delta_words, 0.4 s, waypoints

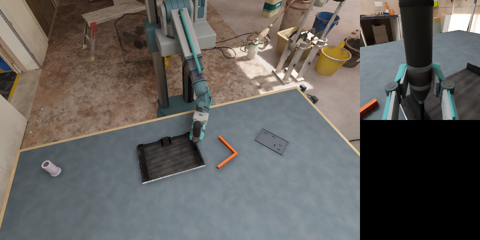R 53 762 487, -24 3 -97, -97 -1 24, 34. Base. Camera 909, -2 79 61, 100 3 0

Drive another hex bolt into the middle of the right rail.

R left 1 down 2 tipaway 0 close 34 B500500500
